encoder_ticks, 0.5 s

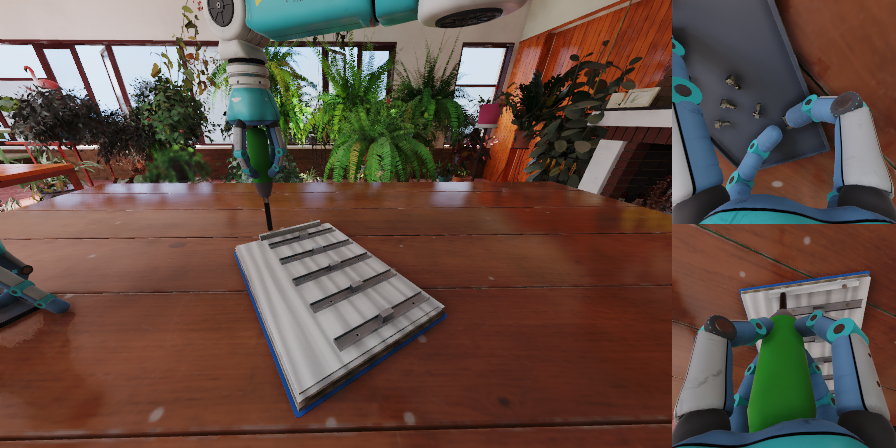R joints 96 22 -78 48 -84 88 0, 591 -80 156, 1 -1 -100, -70 -71 0, 26, tips 0 -21 122, 20 0 122, 0 19 122, -21 0 122. L joints 95 46 -122 73 -62 51 10, 553 297 2, 1 0 -100, 93 -38 1, 10, tips 0 12 111, 95 0 110, 0 -12 111, -92 0 112. Torso joints 375. Base. Head -24 25. Camera 161 -37 239, 83 -36 -42, -40 -92 0
3140,2299,1157,2599,1089,3055,2050,26,0,-21,122,20,0,122,0,19,122,-21,0,122,3130,2575,663,2877,1347,2626,2159,10,0,12,111,95,0,110,0,-12,111,-92,0,112,375,0,0,2048,1778,2333

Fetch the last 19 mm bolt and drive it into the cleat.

3148,2302,1160,2600,1093,3062,2050,12,1,10,101,-20,-1,88,3,-22,86,17,-1,92,3122,2596,706,2889,1309,2658,2176,3,0,7,112,97,0,108,0,-8,111,-96,0,108,365,0,0,2048,1776,2333
